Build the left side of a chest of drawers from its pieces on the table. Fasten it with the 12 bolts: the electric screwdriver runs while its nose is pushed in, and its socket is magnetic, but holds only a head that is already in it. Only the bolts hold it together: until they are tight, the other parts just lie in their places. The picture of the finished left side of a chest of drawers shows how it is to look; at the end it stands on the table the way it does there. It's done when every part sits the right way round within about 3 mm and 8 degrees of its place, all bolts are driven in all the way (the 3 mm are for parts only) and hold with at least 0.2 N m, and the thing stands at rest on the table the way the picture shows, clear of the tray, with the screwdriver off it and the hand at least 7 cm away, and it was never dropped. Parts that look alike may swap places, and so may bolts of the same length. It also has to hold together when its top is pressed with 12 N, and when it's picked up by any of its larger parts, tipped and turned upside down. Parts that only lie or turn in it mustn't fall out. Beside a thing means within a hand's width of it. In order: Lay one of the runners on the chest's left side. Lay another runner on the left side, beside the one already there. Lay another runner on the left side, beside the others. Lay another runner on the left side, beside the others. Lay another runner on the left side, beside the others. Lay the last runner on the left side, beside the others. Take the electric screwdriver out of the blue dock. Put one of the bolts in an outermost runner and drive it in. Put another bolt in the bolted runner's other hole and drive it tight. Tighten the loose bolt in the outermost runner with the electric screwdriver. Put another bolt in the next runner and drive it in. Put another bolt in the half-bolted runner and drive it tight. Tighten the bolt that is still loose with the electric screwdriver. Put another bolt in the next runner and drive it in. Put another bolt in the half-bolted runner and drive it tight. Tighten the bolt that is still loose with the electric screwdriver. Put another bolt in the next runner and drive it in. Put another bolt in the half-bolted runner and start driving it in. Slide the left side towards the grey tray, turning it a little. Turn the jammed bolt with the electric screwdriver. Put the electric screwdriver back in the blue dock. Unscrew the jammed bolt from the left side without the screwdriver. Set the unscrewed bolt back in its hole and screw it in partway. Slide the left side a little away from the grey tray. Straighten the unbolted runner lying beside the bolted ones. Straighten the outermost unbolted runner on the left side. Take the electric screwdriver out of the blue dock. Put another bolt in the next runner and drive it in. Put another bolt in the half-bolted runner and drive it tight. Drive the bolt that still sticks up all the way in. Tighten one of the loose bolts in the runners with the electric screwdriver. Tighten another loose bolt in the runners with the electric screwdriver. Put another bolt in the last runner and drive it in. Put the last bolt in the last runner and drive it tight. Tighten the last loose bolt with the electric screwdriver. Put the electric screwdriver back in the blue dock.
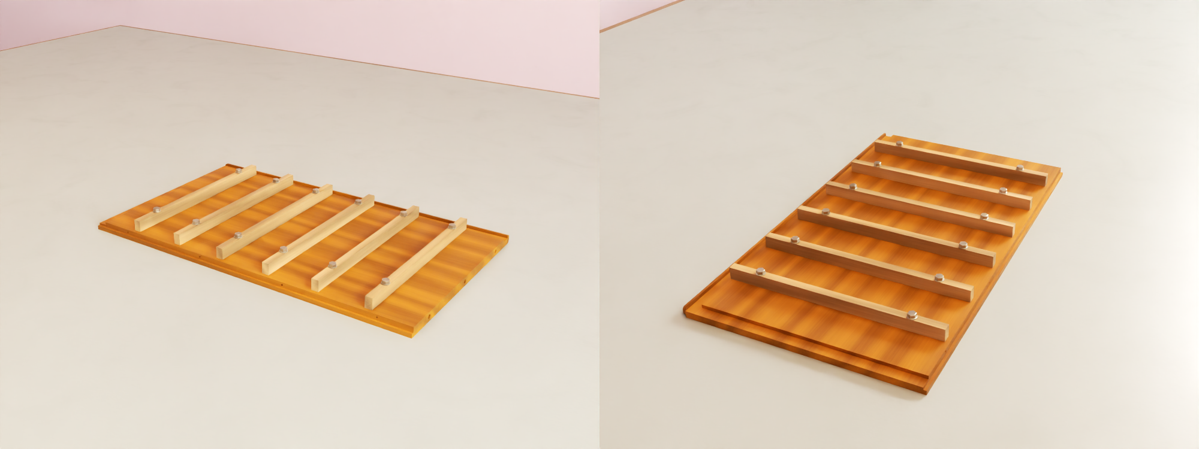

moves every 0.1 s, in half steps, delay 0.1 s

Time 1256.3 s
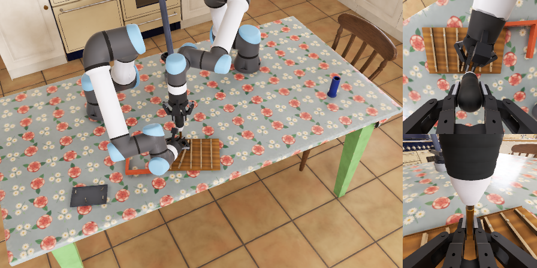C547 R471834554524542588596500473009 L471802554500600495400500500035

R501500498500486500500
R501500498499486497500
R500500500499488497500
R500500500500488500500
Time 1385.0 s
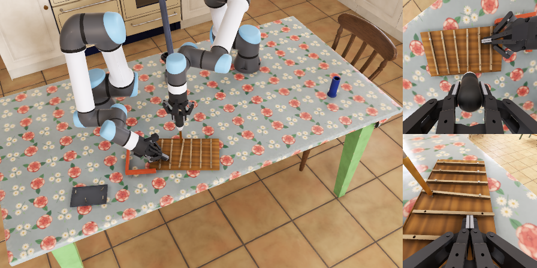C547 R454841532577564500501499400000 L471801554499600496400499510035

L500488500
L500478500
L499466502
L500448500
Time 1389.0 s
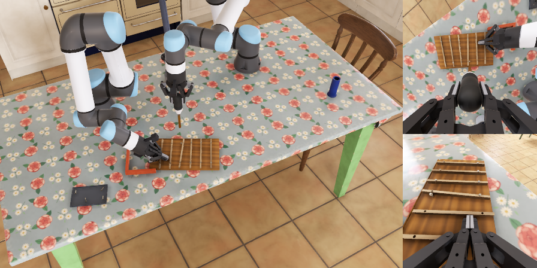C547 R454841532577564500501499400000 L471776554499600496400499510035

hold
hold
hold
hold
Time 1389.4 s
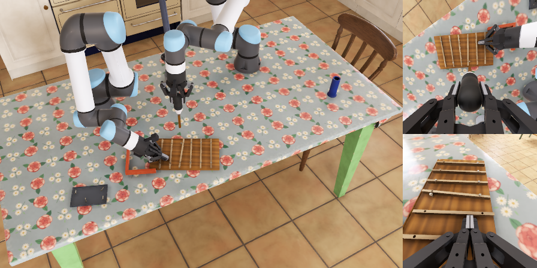C547 R454841532577564500501499400000 L471776554499600496400499510035

hold
hold
hold
hold
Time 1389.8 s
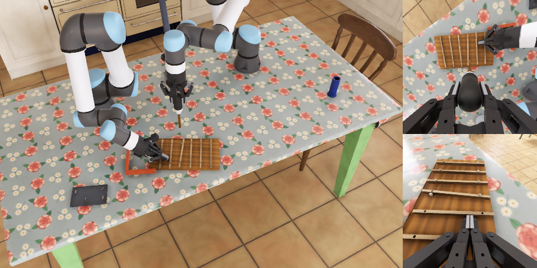C547 R454841532577564500501499400000 L471776554499600496400499510035

hold
hold
hold
hold
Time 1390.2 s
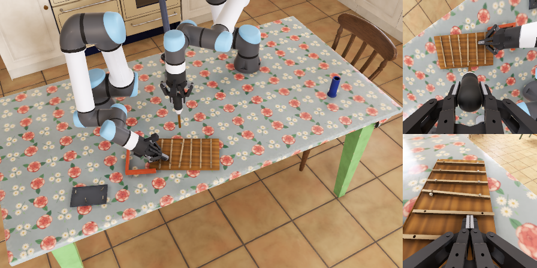C547 R454841532577564500501499400000 L471776554499600496400499510035

hold
hold
hold
hold
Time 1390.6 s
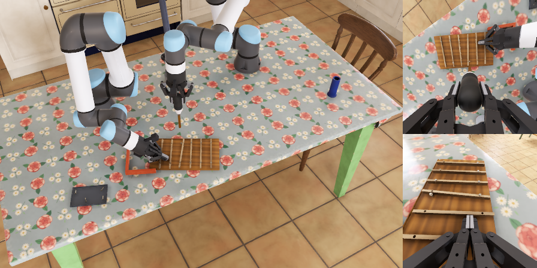C547 R454841532577564500501499400000 L471776554499600496400499510035

hold
hold
hold
hold
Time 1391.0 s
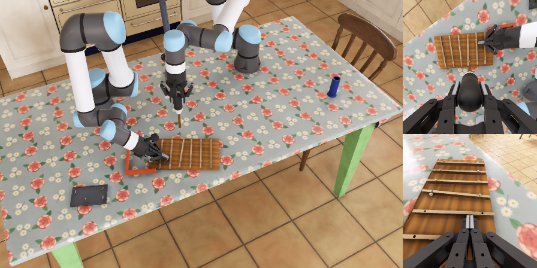C547 R454841532577564500501499400000 L471776554499600496400499510035

hold
hold
hold
hold
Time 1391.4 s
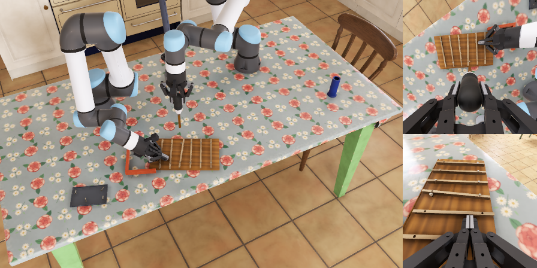C547 R454841532577564500501499400000 L471776554499600496400499510035

hold
hold
hold
hold
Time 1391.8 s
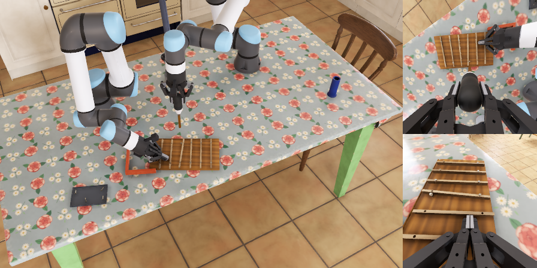C547 R454841532577564500501499400000 L471776554499600496400499510035

hold
hold
hold
hold
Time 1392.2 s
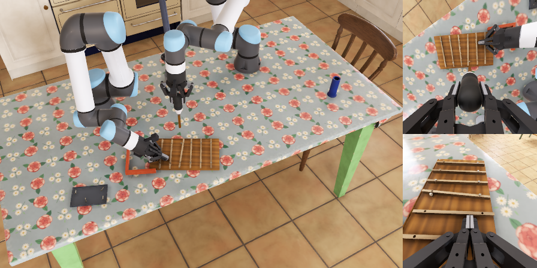C547 R454841532577564500501499400000 L471776554499600496400499510035

hold
hold
hold
hold
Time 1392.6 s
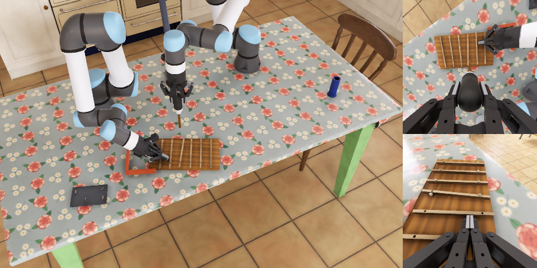C547 R454841532577564500501499400000 L471776554499600496400499510035

hold
hold
hold
hold
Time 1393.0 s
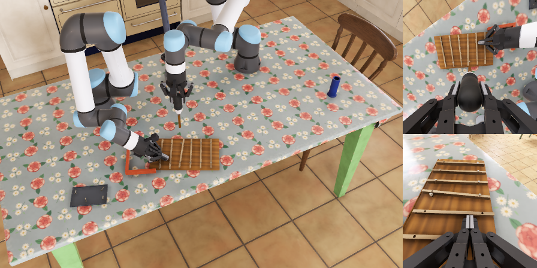C547 R454841532577564500501499400000 L471776554499600496400499510035

hold
hold
hold
hold
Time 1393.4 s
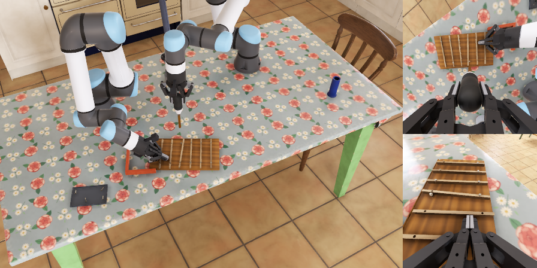C547 R454841532577564500501499400000 L471776554499600496400499510035

hold
hold
hold
hold
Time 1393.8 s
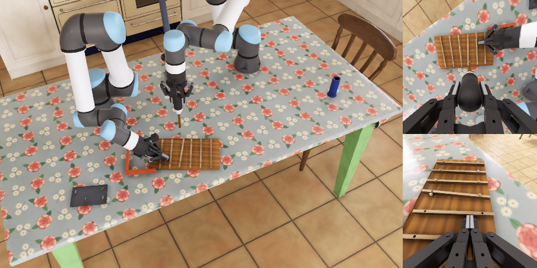C547 R454841532577564500501499400000 L471776554499600496400499510035

hold
hold
hold
hold
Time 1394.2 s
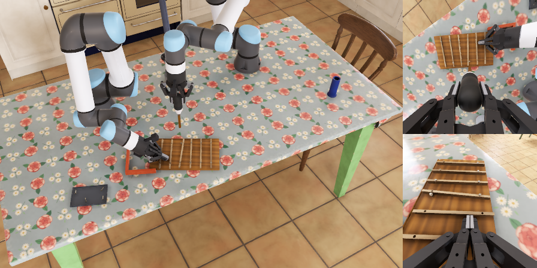C547 R454841532577564500501499400000 L471776554499600496400499510035

hold
hold
hold
hold
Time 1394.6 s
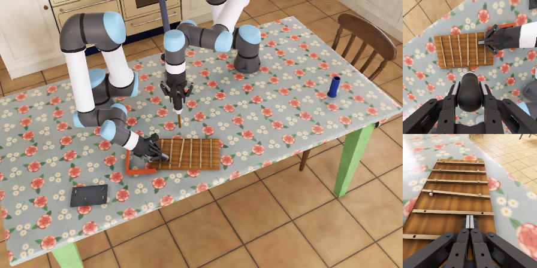C547 R454841532577564500501499400000 L471776554499600496400499510035

hold
hold
hold
hold
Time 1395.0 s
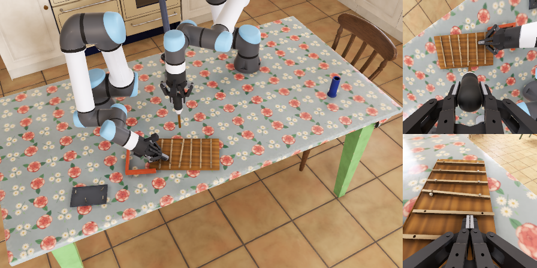C547 R454841532577564500501499400000 L471776554499600496400499510035

hold
hold
L500490500
L502482501
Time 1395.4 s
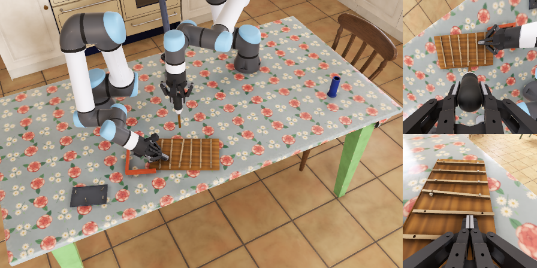C547 R454841532577564500501499400000 L471776554499600496400499510035

L509468504
L520460509
L548466521500502500500
L575480533
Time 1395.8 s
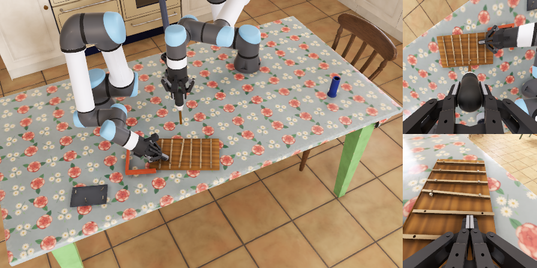C547 R454841532577564500501499400000 L473770555499600496400499510035

L590488539500502500500
L593494541500504500500
L597498543501506498500
L599498543501504498500
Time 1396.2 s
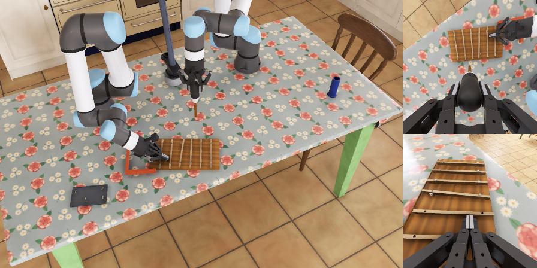C547 R454841532577564500501499400000 L491767563498600496401499512035

L598498545501504498500
L596498545501506498500
L596498545501506498500
L596498545501506498500
